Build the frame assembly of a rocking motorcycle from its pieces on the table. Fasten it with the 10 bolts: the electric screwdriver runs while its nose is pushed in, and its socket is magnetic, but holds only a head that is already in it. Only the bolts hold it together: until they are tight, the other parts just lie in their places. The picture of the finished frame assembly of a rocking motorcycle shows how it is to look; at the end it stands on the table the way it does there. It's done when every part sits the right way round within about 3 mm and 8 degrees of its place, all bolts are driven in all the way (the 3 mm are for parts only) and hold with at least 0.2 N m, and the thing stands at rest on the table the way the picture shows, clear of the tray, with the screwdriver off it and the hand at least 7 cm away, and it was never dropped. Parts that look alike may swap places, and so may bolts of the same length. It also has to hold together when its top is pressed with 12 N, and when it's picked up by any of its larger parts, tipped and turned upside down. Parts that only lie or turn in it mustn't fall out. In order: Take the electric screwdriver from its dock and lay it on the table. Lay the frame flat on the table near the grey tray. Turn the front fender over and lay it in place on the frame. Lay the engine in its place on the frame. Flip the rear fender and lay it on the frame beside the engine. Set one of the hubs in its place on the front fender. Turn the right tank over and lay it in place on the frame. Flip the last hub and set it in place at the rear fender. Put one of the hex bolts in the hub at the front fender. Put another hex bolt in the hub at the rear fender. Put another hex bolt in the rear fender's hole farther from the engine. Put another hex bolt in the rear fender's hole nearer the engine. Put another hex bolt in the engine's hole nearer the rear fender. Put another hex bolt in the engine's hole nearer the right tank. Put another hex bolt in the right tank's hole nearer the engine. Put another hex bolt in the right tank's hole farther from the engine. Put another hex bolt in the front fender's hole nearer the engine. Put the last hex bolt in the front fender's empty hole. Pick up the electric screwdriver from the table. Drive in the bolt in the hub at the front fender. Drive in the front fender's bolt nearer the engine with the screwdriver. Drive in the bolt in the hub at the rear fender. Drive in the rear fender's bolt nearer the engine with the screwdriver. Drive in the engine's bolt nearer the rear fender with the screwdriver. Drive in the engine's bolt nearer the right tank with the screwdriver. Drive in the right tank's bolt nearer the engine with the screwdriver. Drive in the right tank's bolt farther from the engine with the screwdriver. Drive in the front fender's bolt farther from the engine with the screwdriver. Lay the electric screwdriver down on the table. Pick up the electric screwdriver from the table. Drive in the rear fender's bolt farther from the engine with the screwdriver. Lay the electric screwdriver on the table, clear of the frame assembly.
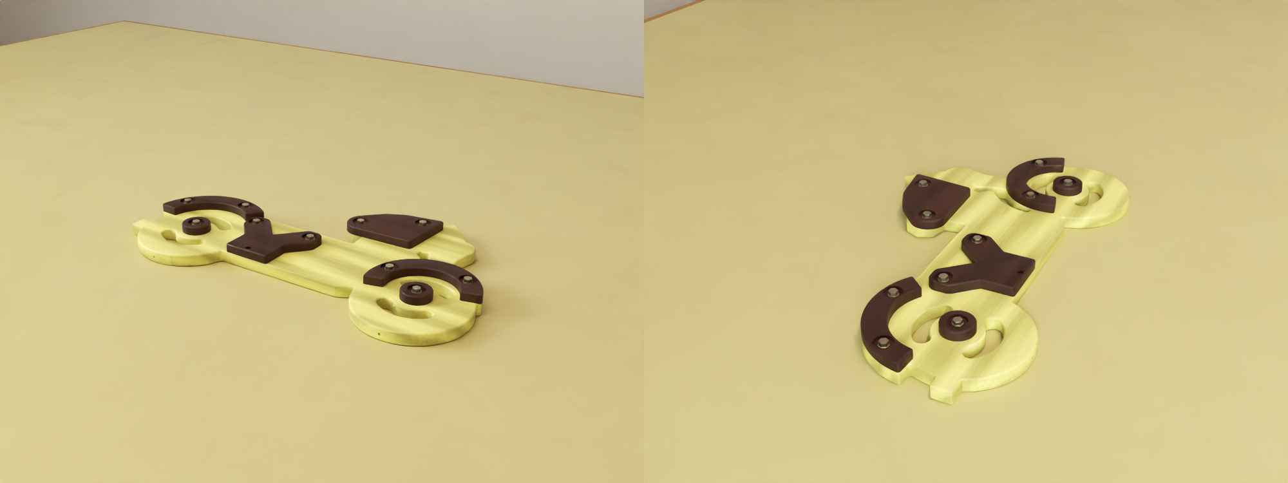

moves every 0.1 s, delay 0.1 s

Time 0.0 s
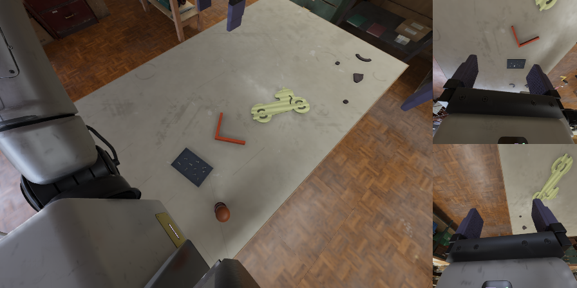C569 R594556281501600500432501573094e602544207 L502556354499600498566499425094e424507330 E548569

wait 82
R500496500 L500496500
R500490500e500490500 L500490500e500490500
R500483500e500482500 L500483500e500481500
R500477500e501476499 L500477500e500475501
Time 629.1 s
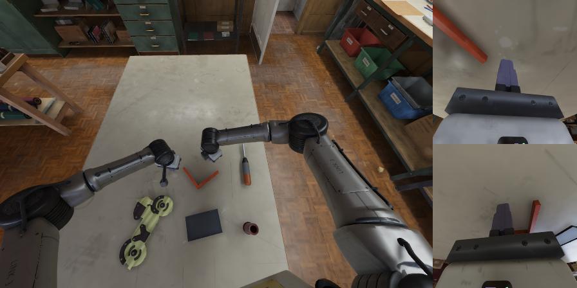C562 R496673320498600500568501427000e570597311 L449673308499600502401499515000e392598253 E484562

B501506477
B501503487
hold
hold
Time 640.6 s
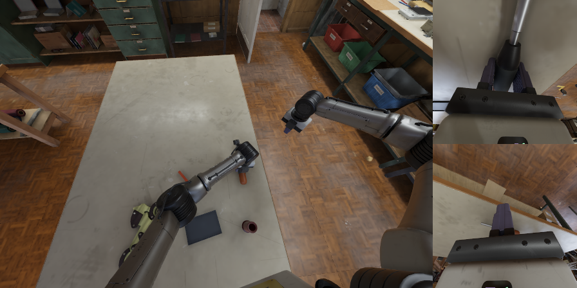C562 R587649344498600501568502427000e634576284 L532683312501600497600499509035e469626261 E484562

L499463501
L499458502
L500461501
L501471500e497489508
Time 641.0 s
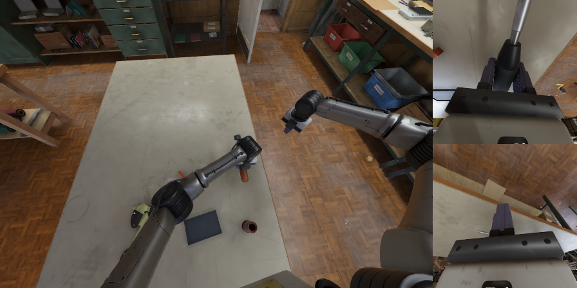C562 R587649344498600501568502427000e634576284 L532670312501600498600499509035e466624264 E484562

L501481500
L500491500
hold
hold
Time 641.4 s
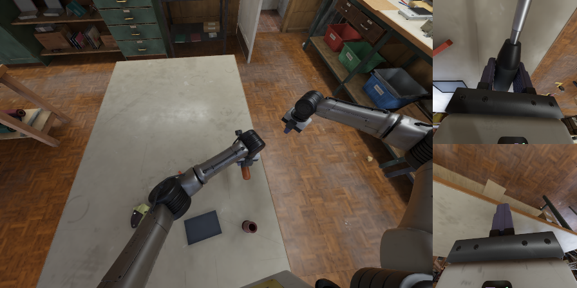C562 R587649344498600501568502427000e634577284 L532662312501600498600499509035e465621266 E484562

hold
hold
B499500501
B499499506
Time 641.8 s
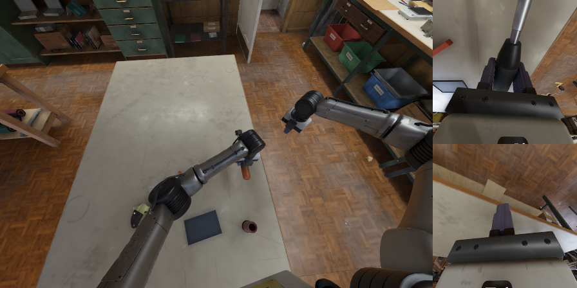C562 R587649344498600501568502427000e634577284 L532662312501600497600499509035e465621266 E484562

B500496515
B499493525
B498491535
B498489544
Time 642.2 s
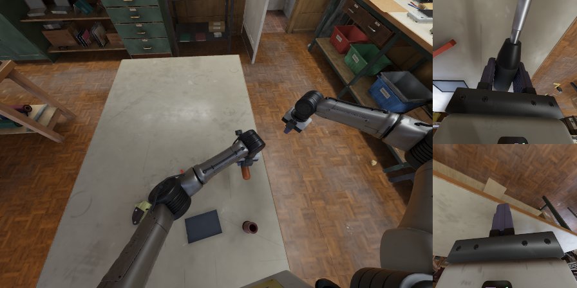C562 R587649344498600501568502427000e634577284 L532662312501600498600499509035e465621266 E484562

L500499500 B497486553
R499500501 B495484561
B494483567
B493481572
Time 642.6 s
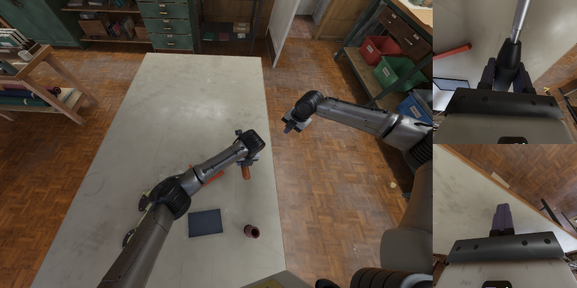C562 R587649344498600500568502427000e634577284 L532662312501600498600499509035e465621266 E484562

B491480577
B489480580
B488480581
B488481581
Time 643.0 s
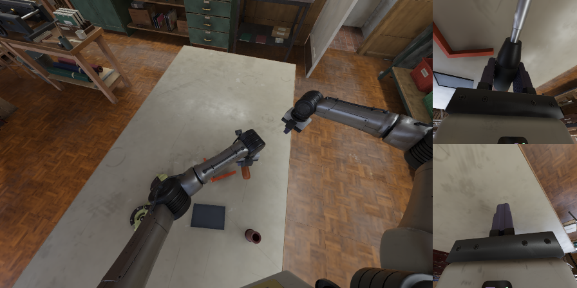C562 R587649344498600500568502427000e634577284 L532662312501600497600499509035e465621266 E484562

B487482580
B485484579
B485486575
B486487570
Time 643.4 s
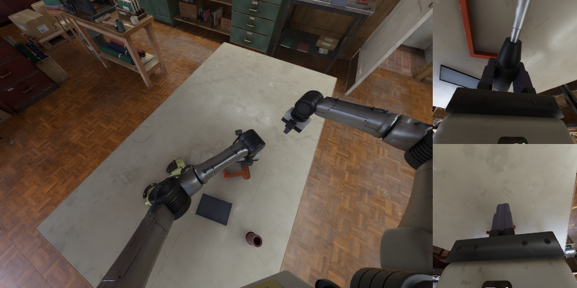C562 R587649344498600500568502427000e634577284 L532662312501600498600499509035e465621266 E484562

B487489564
B488491557
B489493549
B491495540
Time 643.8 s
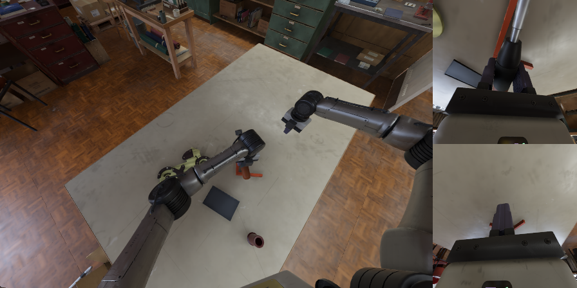C562 R587649344498600500568501427000e633577285 L532662312501600497600499509035e464621264 E484562

B493496531
B495497521
B497499511
hold
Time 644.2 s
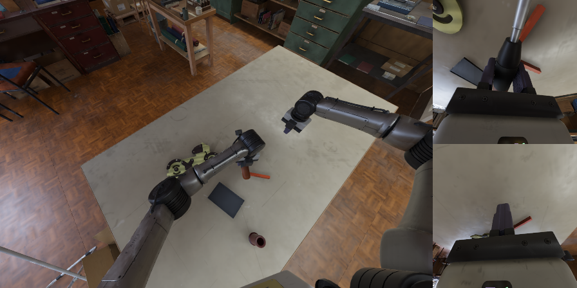C562 R587649344498600500568502427000e634577284 L532662312501600497600499509035e465621266 E484562

hold
hold
hold
hold
